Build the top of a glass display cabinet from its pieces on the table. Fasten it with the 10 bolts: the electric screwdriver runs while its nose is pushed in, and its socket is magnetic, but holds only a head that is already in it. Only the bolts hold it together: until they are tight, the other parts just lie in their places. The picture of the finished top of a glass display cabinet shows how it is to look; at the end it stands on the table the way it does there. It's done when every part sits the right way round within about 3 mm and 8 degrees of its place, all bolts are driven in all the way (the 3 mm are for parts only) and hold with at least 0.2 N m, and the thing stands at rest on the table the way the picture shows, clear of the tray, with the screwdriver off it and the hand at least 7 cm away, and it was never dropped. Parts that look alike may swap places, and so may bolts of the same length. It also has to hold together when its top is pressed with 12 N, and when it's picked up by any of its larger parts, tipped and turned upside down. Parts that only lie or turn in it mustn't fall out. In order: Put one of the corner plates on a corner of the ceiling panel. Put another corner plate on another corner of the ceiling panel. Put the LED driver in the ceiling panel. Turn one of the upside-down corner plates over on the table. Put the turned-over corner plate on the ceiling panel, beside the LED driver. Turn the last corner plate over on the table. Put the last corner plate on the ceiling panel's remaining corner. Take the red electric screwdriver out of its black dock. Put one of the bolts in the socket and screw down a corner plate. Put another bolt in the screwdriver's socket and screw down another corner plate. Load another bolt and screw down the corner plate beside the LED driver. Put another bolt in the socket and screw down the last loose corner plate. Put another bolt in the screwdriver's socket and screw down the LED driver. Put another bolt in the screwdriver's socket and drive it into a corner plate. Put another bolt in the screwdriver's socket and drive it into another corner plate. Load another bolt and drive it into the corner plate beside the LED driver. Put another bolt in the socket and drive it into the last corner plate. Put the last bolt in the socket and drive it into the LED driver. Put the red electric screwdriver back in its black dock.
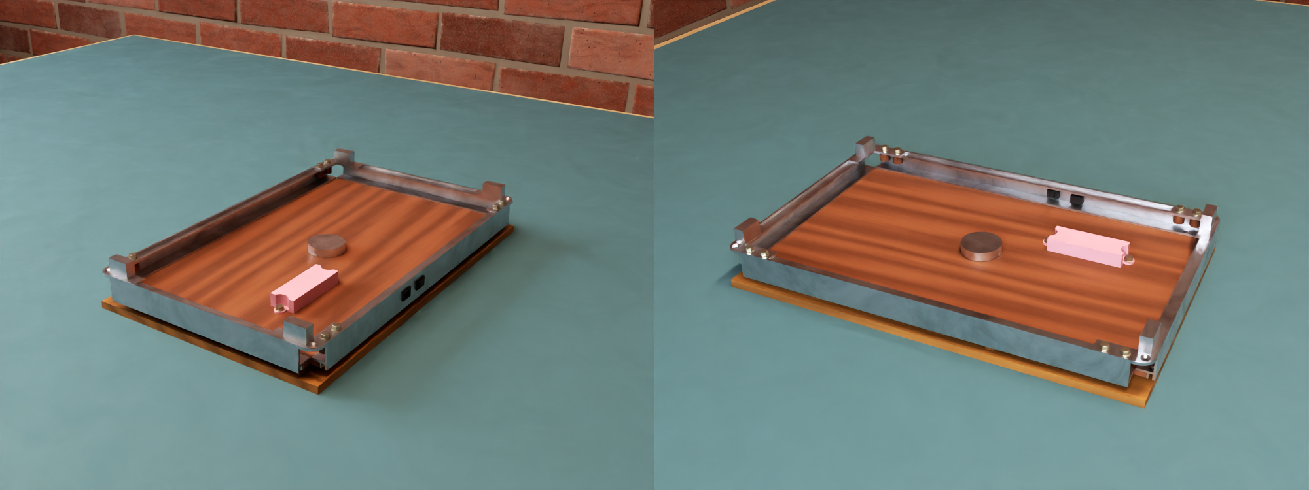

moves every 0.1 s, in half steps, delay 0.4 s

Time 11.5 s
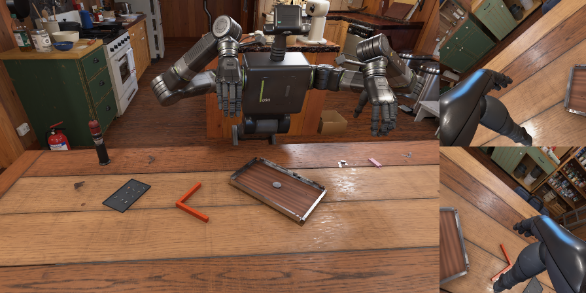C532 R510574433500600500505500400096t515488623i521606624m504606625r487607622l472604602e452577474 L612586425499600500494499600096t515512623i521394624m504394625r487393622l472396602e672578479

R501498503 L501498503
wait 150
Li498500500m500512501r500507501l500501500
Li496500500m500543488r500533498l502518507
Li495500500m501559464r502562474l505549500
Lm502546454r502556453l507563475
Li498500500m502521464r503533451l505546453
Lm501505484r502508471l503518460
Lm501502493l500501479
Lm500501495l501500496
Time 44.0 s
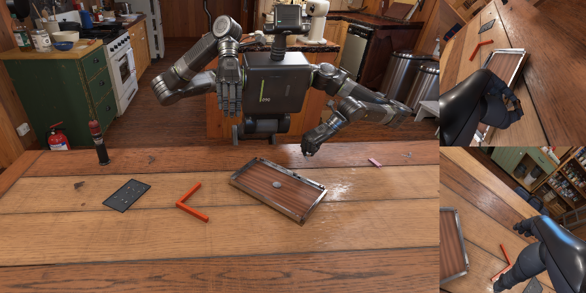C532 R510574433500600500505500400096t515488623i521606624m504606625r487607622l472604602e452577474 L585637459498600506599501516005t515468624i515440626m507456564r490458557l479459552e680609491

L401496475501474503500
L400496472501472503500e410500452
L400498472501472503500
L399498474501472503500
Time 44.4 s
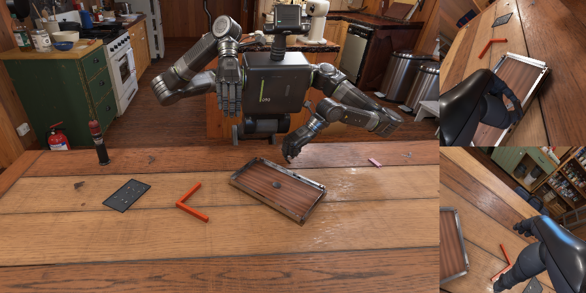C532 R510574433500600500505500400096t515488623i521606624m504606625r487607622l472604602e452577474 L565637454495600508594502534005t515468624i515440626m507456564r490458557l479459552e665612478

L400498477501472503500
L399496474501472503500
L404496474501474503500
L407496476501474503500
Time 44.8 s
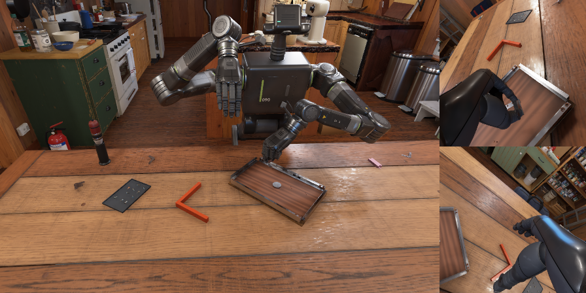C532 R510574433500600500505500400096t515488623i521606624m504606625r487607622l472604602e452577474 L545636448493599508586502551005t515468624i515440626m507456564r490458557l479459552e646612468

L416498480501476503500e417476489
L425498484499480502500e433454488
L449506487499486502500e459452489
L473518492499492502500e481466493
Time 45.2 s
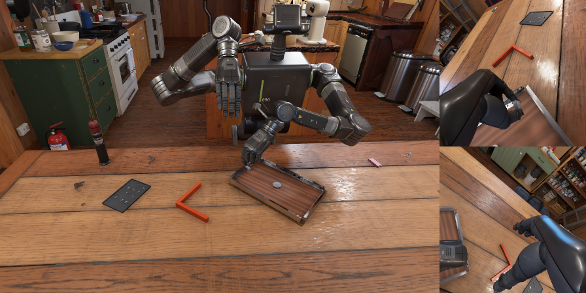C532 R510574433500600500505500400096t515488623i521606624m504606625r487607622l472604602e452577474 L522636443489599508574502567005t515468624i515440626m507456564r490458557l479459552e621612462

L495522497e497484496
L502512501
hold
hold
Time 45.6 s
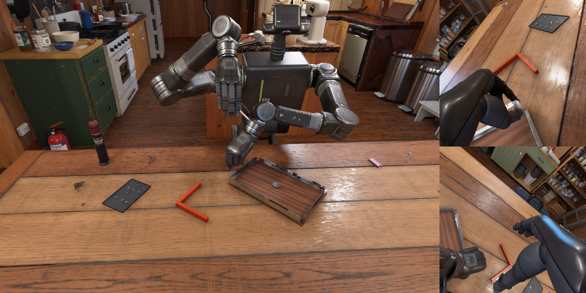C532 R510574433500600500505500400096t515488623i521606624m504606625r487607622l472604602e452577474 L511637440488599507567503574005t515468624i515440626m507456564r490458557l479459552e612605461

hold
hold
hold
hold
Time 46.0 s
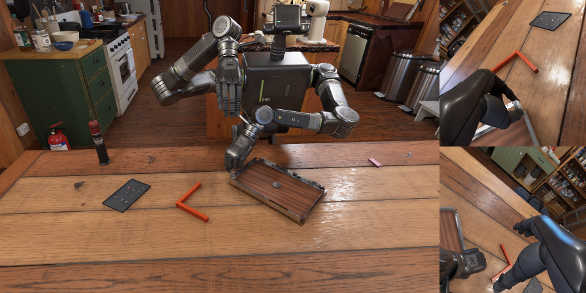C532 R510574433500600500505500400096t515488623i521606624m504606625r487607622l472604602e452577474 L510640440488599507566503575005t515468624i515440626m507456564r490458557l479459552e612603460

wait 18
L504502502e503496499
L506510505499498502500e509488495
L510520507e513488495
L511526510
L510522507499500502500
L505512507
hold
